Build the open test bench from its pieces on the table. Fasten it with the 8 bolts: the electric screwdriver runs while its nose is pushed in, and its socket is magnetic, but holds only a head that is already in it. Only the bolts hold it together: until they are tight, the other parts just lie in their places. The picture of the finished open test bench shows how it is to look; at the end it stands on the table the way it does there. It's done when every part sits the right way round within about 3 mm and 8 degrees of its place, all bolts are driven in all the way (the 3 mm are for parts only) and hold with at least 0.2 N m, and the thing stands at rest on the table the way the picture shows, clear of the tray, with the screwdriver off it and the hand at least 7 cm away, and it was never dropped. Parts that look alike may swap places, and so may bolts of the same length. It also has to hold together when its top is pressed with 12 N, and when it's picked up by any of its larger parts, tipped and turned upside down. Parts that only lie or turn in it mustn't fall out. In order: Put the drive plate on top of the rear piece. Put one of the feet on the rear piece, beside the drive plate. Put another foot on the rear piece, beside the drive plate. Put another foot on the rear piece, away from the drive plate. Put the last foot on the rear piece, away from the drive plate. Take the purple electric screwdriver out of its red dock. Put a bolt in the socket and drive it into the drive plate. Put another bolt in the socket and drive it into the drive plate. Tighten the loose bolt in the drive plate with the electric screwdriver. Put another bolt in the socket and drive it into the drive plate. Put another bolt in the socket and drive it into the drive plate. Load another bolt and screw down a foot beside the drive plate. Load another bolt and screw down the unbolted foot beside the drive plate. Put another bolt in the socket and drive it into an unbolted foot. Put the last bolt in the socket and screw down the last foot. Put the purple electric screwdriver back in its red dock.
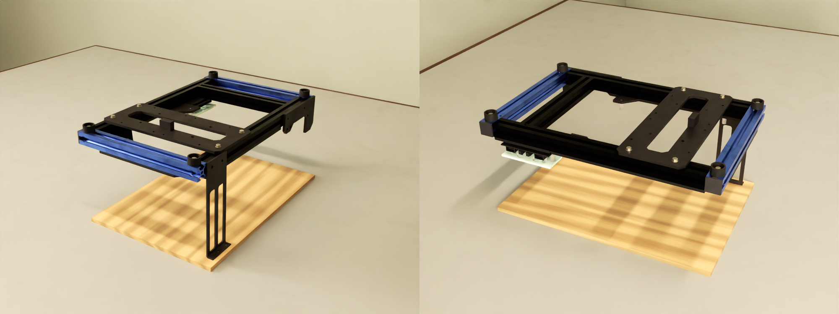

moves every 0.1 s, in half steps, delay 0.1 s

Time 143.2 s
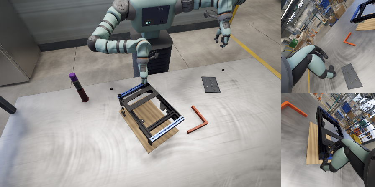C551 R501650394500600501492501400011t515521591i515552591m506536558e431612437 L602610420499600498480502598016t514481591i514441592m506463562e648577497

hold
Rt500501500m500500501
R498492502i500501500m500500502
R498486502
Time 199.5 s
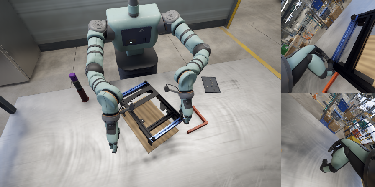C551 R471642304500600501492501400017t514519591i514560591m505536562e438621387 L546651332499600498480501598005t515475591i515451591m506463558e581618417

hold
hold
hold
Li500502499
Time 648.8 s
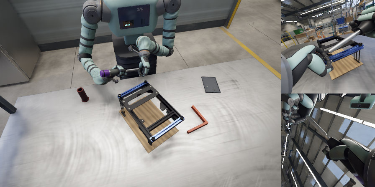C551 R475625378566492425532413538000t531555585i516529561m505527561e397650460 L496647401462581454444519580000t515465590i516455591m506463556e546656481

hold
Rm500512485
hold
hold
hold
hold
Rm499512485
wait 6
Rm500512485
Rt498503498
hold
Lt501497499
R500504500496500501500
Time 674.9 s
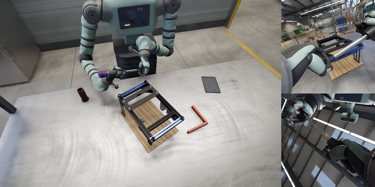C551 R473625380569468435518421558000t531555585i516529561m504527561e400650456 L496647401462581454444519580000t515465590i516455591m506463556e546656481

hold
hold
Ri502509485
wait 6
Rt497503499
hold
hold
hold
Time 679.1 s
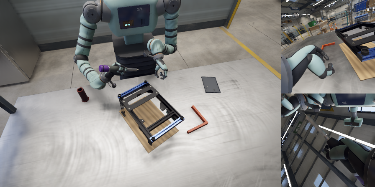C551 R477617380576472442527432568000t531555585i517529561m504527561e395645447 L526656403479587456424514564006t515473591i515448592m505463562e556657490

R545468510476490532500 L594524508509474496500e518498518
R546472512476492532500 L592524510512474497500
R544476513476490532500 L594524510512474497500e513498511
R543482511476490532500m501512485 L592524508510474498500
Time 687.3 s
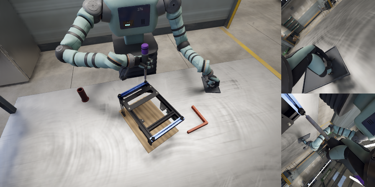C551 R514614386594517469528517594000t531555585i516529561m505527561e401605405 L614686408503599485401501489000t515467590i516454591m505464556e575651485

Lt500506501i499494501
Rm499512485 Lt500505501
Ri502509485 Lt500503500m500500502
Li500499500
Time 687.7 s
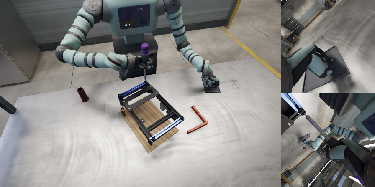C551 R514614386594517469528517594000t531555585i516529561m505527561e401605405 L613686408503599485401501489003t515472590i515449592m505464558e575651485

Lm500500502
L498492502m500500502
L498484502m500500502
L499478506m500500502
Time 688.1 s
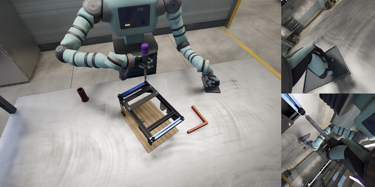C551 R514614386594517469528517594000t531555585i516529561m504527561e401605405 L613685408503599485401501488005t515473590i515448592m505464561e575651485

Rt498503499 L497476521
L495478532
L497486521
hold
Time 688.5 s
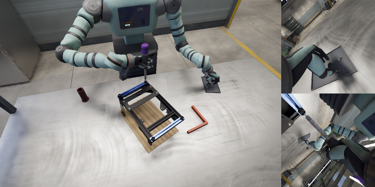C551 R514614387594517469528517594000t531555586i516529561m504527561e401605405 L613681412503599484401501489005t515473590i515448592m505464562e574652488

Rm500512485
hold
hold
hold
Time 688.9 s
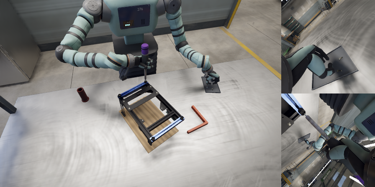C551 R514614386594517469528517594000t531555586i516529561m504527561e401605405 L613681412503599485401501489005t515473590i515448592m505464562e573652488

hold
hold
hold
Rt498503498m501512485
hold
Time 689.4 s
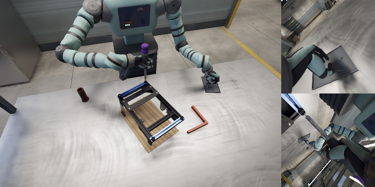C551 R514614386594517469528517594000t531555586i516529561m504527561e401605405 L613681412503599485401501489005t515473590i515448592m505464562e573652488

hold
hold
hold
Rm500512485
hold
Rm499512485
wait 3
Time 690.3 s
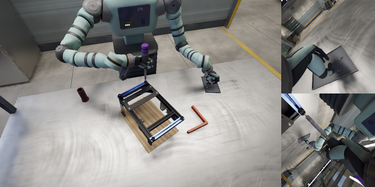C551 R514614386594517469528517594000t531555585i516529561m504527561e401605405 L613681412503599485401501489005t515473590i515448592m505464562e573652488

hold
hold
hold
hold
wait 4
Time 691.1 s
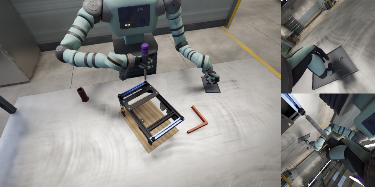C551 R514614386594517469528517594000t531555585i516529561m504527561e401605405 L613681412503599485401501489005t515473590i515448592m505464562e573652488

hold
hold
hold
hold
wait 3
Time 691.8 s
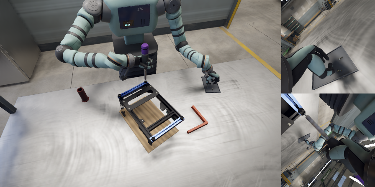C551 R514614386594517469528517594000t531555585i516529561m504527561e401605405 L613681412503599485401501489005t515473590i515448592m505464562e573652488

Rm501512485
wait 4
Rm500512485
hold
Rm499512485
hold
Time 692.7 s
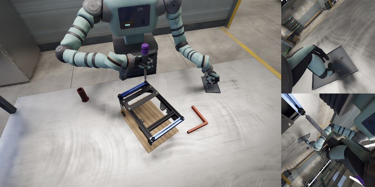C551 R514614386594517469528517594000t531555585i516529561m505527561e401605405 L613681412503599485401501489005t515473590i515448592m505464562e573652488

hold
hold
Rt498504498
hold
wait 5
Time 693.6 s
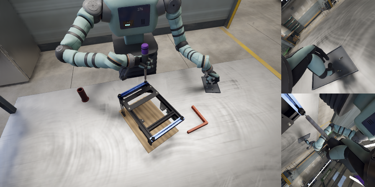C551 R514614386594517469528517594000t531555585i516529561m504527561e401605405 L613681412503599485401501489005t515473590i515448592m505464562e573652488

Rt498503498
hold
hold
hold
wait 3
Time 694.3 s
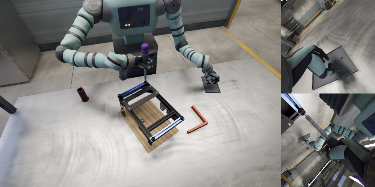C551 R514614386594517469528517594000t531555585i516529561m504527561e401605405 L613681412503599485401501489005t515473590i515448592m505464562e573652488

Rm500512486
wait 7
Rm501512485
hold
hold
R498498502m500512485
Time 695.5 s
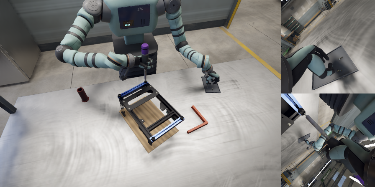C551 R514614386594517469528517594000t531555585i516529561m505527561e401605405 L613681412503599485401501489005t515473590i515448592m505464562e573652488

R498502502
R500504502
R500506502
R498506502
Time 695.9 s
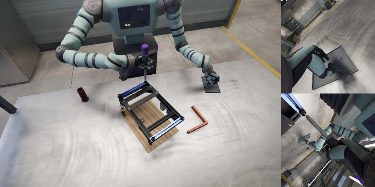C551 R514615386594517469528517594000t531555585i516529561m505527561e401606405 L613681412503599485401501489005t515473590i515448592m505464562e573652488

R498502502m499512485
R498500502
R498502502
hold
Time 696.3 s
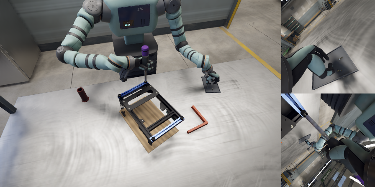C551 R514617386594517469528517594000t531555585i516529561m504527561e401607405 L613681412503599485401501489005t515473590i515448592m505464562e573652488

R498498502t498503499
hold
hold
hold
hold
Ri502509484m500512485
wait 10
Ri502509485
Rt497504498
hold
R500496502
Rm501512485
R498498502t498504497
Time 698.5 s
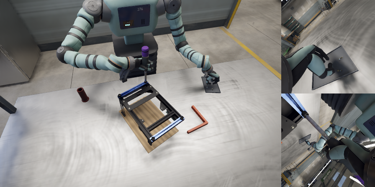C551 R514617386594517469528517594000t530555586i516529561m505527561e401607405 L613681412503599485401501489005t515473590i515448592m505464562e573652488

R498500502
Rm500512485
R498498502
R498500502
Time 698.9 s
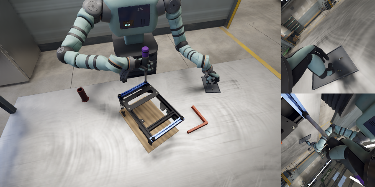C551 R514618386594517469528517594000t531555585i516529561m505527561e401607405 L613681412503599485401501489005t515473590i515448592m505464562e573652488

hold
hold
hold
R498498502m499512485
hold
Rt498503499
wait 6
Rm501512485
hold
hold
R498500502
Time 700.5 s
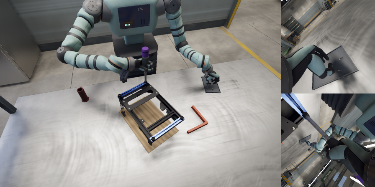C551 R514618386593517469528517594000t531555586i516529561m505527561e401607405 L613681412503599485401501489005t515473590i515448592m505464562e573652488

R500502502
R500502502
R500504502m500512485
Rt498503498
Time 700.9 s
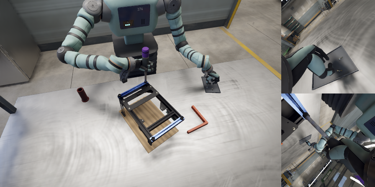C551 R515619386593517469528518594000t531555586i516529561m505527561e402607405 L613681412503599485401501489005t515473590i515448592m505464562e573652488

hold
R500502500
hold
R498502502
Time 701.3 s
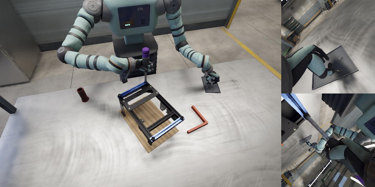C551 R515619386593518469528517594000t531555585i516529561m505527561e402607405 L613681412503599485401501489005t515473590i515448592m505464562e573652488

hold
hold
hold
hold
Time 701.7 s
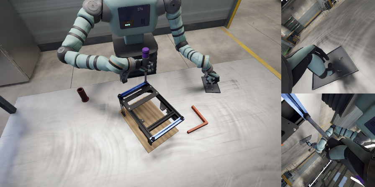C551 R515619386593518469528518594000t531555585i516529561m505527561e402607405 L613681412503599485401501489005t515473590i515448592m505464562e573652488

hold
Rm499512486
hold
hold
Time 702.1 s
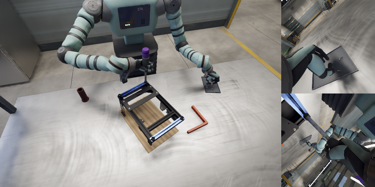C551 R515620386593518469528518594000t531555585i516529561m504527561e402607405 L613681412503599485401501489005t515473590i515448592m505464562e573652488

hold
hold
hold
R500502502m501512485
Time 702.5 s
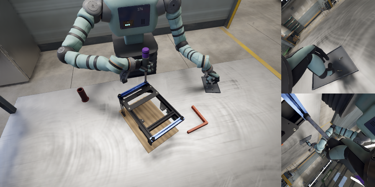C551 R515620386593518469528517594000t531555585i516529561m504527561e402607405 L613681412503599485401501489005t515473590i515448592m505464562e573652488

hold
hold
hold
hold
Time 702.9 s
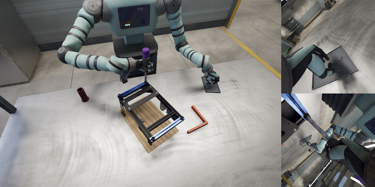C551 R515620386593518469528518594000t531555585i516529561m505527561e402608405 L613681412503599485401501489005t515473590i515448592m505464562e573652488

hold
Ri501509485
Rt498504498
hold
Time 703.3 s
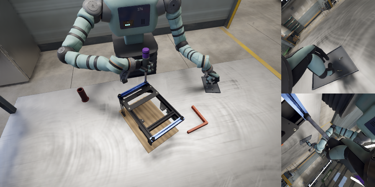C551 R515620386593518469528518594000t531555585i516529561m505527561e402608405 L613681412503599485401501489005t515473590i515448592m505464562e573652488

hold
R498502500t498503498
hold
Ri502509485
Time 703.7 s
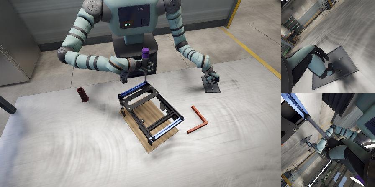C551 R515620386593518469528517594000t530555585i516529561m505527561e402608405 L613681412503599485401501489005t515473590i515448592m505464562e573652488

hold
hold
hold
R500502502
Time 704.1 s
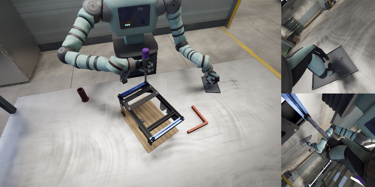C551 R515620386593518469528517594000t530555585i516529561m505527561e402608405 L613681412503599485401501489005t515473590i515448592m505464562e573652488

Rm500512486
hold
Ri502509485
hold
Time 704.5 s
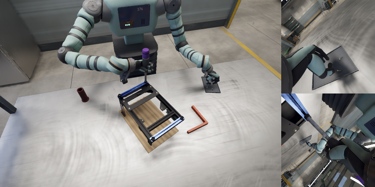C551 R515620386593518469528517594000t530555585i516529561m505528561e402608405 L613681412503599485401501489005t515473590i515448592m505464562e573652488

hold
hold
R498502502m500511485
hold
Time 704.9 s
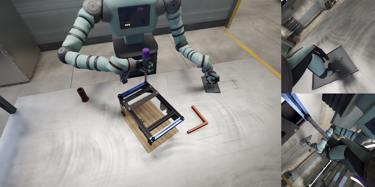C551 R515620386593518469528517594000t530555585i516529561m505528561e402608405 L613681412503599485401501489005t515473590i515448592m505464562e573652488

hold
Rt498503499
hold
hold
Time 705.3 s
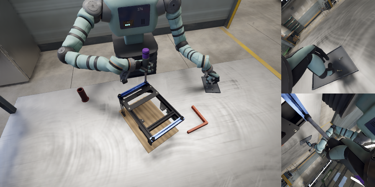C551 R515620386593518469528517594000t530555585i516529561m505528561e402608405 L613681412503599485401501489005t515473590i515448592m505464562e573652488

hold
Ri503509485
hold
hold
